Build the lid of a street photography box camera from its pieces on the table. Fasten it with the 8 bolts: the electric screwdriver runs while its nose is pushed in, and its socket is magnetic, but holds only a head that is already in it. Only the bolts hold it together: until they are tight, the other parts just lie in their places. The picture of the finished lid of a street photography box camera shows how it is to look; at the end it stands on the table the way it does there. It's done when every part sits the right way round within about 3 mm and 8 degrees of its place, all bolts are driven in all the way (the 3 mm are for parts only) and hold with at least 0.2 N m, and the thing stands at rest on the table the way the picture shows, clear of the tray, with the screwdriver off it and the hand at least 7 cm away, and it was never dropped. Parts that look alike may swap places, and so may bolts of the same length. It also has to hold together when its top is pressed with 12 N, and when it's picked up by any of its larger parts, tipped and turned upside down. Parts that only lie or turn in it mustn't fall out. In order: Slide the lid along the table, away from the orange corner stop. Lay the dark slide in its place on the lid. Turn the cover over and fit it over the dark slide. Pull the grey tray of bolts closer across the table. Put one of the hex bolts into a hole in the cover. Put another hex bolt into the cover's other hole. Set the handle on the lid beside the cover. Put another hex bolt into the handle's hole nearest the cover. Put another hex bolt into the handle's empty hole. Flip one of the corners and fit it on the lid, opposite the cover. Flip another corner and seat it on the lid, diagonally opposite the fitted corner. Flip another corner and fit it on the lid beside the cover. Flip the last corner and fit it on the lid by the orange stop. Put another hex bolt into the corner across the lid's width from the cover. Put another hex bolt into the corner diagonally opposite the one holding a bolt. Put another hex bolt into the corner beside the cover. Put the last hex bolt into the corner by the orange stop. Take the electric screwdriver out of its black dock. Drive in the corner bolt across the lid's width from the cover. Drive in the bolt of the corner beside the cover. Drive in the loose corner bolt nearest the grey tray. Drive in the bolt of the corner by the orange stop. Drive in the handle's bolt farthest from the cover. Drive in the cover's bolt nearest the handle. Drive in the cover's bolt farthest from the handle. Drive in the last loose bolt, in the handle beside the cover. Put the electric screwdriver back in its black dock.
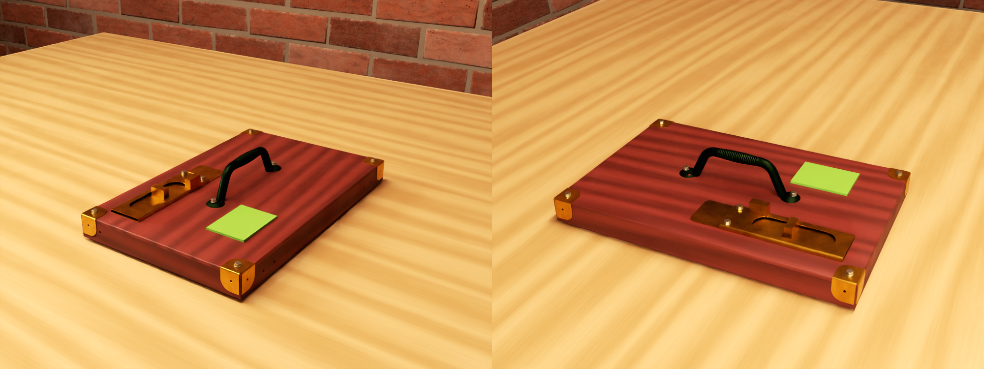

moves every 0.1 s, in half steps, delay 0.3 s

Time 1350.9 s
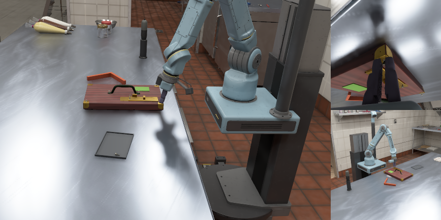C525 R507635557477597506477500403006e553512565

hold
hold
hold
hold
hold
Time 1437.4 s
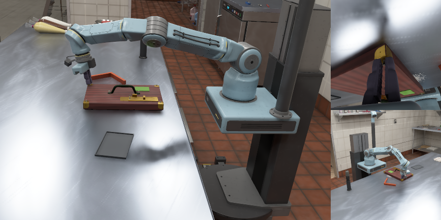C525 R430635596522597496523499597006e497572581

hold
hold
hold
hold
hold
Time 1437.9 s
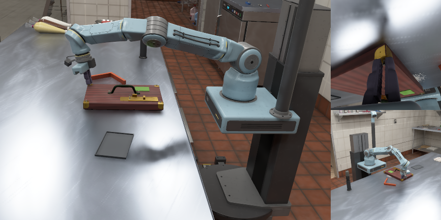C525 R430635596522597496523499597006e497572581

hold
hold
hold
hold
hold
hold
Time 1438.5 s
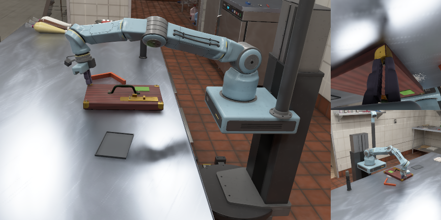C525 R430635596522597496523499597006e497572581

hold
hold
R501502498
hold
R500502500
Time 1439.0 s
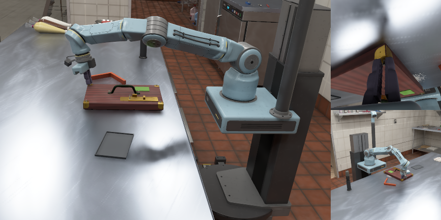C525 R430635596522597496523499597006e497572581

hold
hold
R500500500
hold
hold
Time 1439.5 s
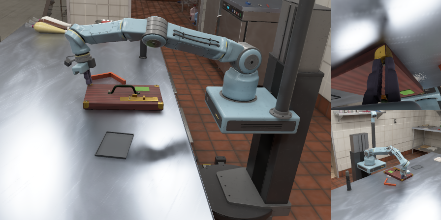C525 R430635596523597495523499597006e497572581

hold
hold
hold
hold
hold
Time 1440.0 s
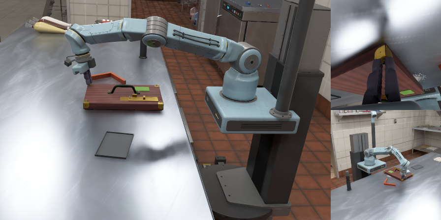C525 R430635596523597495523499597006e497572581

Re499494507
hold
hold
hold
R500502500
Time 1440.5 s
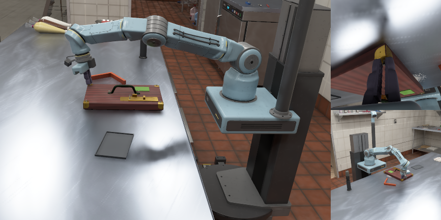C525 R430635596523597495523499597006e497572582

hold
hold
hold
hold
hold
hold
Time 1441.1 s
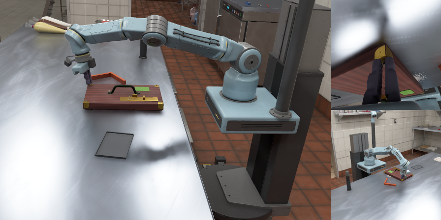C525 R430635596523597495523499597006e497571582

hold
hold
hold
hold
hold
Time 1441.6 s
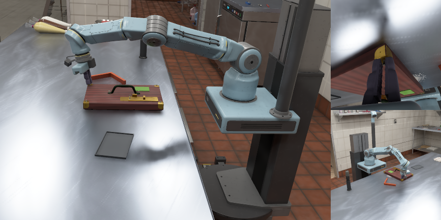C525 R430635596523597495523499597006e497571582

hold
hold
hold
hold
hold
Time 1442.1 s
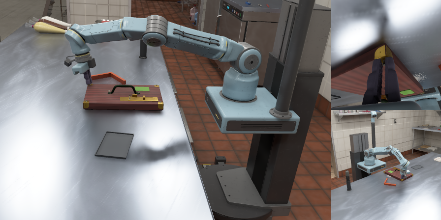C525 R430635596523597495523499597006e497571582

hold
hold
hold
hold
hold
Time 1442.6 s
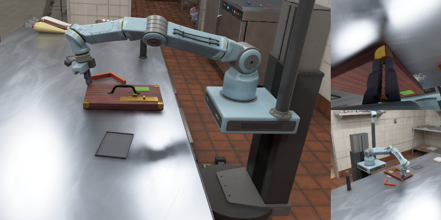C525 R430635596523597495523499597006e497571582

hold
hold
hold
hold
hold
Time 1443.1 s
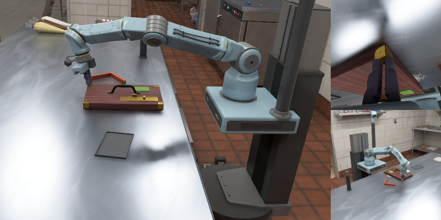C525 R430635596523597495523499597006e497571582

R500500500
hold
hold
hold
hold
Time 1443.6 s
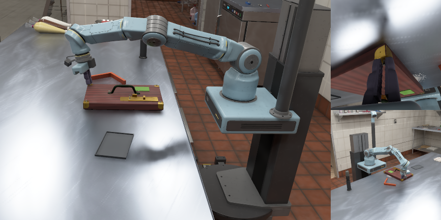C525 R430635596523597495523499597006e497571582

hold
hold
hold
hold
hold
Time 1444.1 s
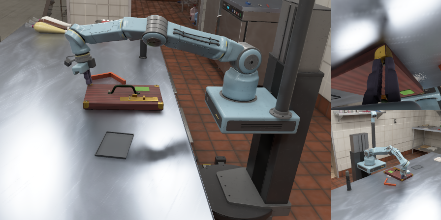C525 R430635596523597495523499597006e497571582

hold
hold
hold
hold
hold
hold
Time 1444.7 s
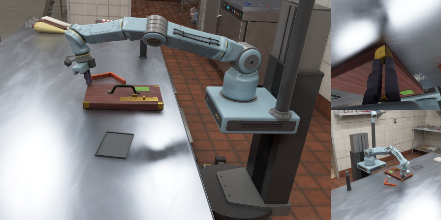C525 R430635596523597495523499597006e497571582

hold
hold
hold
hold
hold
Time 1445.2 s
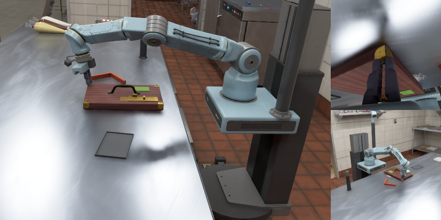C525 R430635596523597495523499597006e497571582

hold
hold
hold
hold
hold
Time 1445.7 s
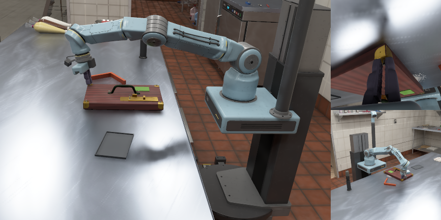C525 R430635596523597495523499597006e497571582

hold
hold
hold
hold
hold
hold
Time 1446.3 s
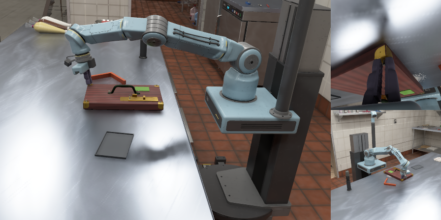C525 R430635596523597495523499597006e497571582

hold
hold
hold
hold
hold
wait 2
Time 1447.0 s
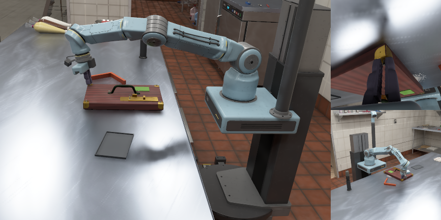C525 R430635596523597495523499597006e497571582

hold
hold
hold
hold
hold
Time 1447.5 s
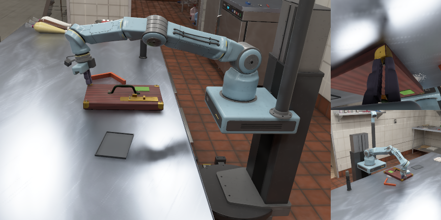C525 R430635596523597495523499597006e497571582

hold
hold
hold
hold
hold
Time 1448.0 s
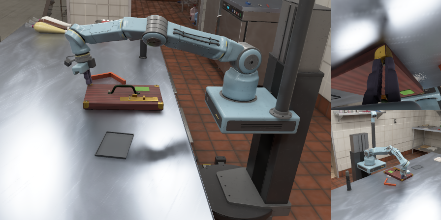C525 R430635596523597495523499597006e497571582

hold
hold
hold
hold
hold
hold
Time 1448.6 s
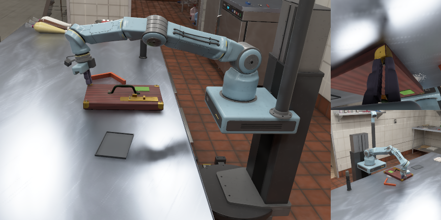C525 R430635596523597495523499597006e497571582

hold
hold
hold
hold
hold
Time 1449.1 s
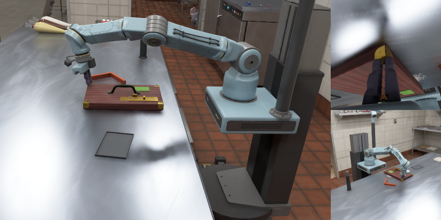C525 R430635596523597495523499597006e497571582

hold
hold
hold
hold
hold
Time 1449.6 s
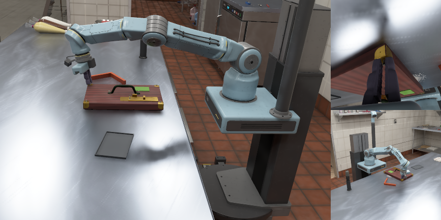C525 R430635596523597495523499597006e497571582

hold
hold
hold
hold
hold
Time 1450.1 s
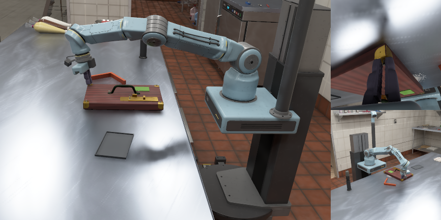C525 R430635596523597495523499597006e497571582

hold
hold
hold
hold
hold
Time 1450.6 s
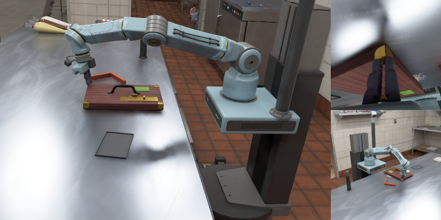C525 R430635596523597495523499597006e497571582

hold
R500500500500500500514
R500500500500500500508
hold
hold
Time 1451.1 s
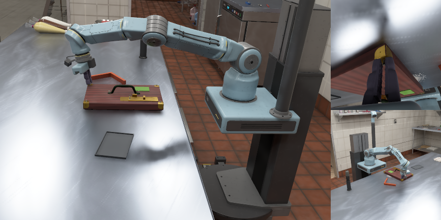C525 R430635596523597495523499597006e497571582

hold
R500500503
R501498506
R502494504
R502492501
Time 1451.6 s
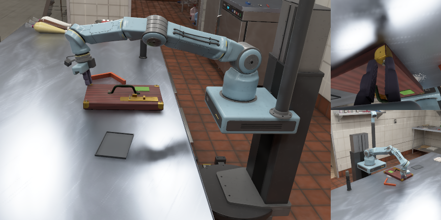C525 R430635596523597495523499597014e497571582

R500490500
R499490502
hold
R500498500
hold
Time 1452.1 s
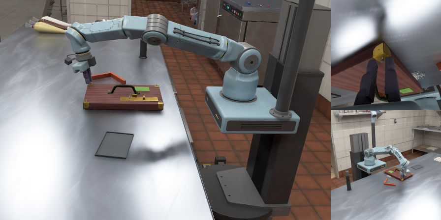C525 R430633596523597495523499597014e497570582

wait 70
R500494500
R499476502
R501456506
R506436518502500504500
R512426533502500507504
R518424551501500508500
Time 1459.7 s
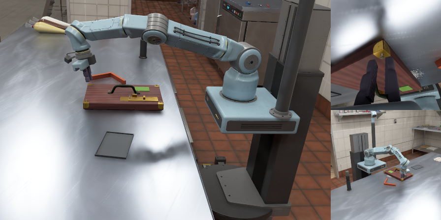C525 R430630596523597495523499597014e497569583

R523432567502500510500
R525436577502498510500
R524438581502498510505
R523444586502498510500
R524448584502500510505
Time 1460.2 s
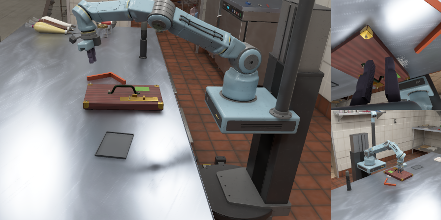C525 R434612608516599497523499597018e503554585

R526452585502500510500
R527456587502498507504
R527456587502498507500
R526456591502500510505
R528460592502500510500
